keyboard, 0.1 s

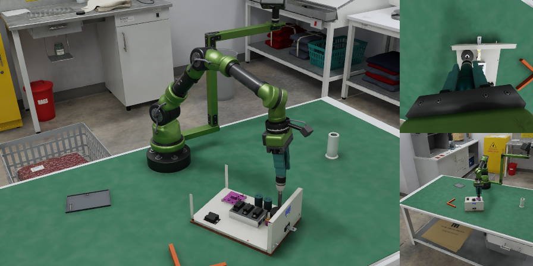R 212 709 1127, 13 99 -8, -45 -1 -89, 30. Camera 905, -2 46 89, 100 4 0

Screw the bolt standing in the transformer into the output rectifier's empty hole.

> r4 x10
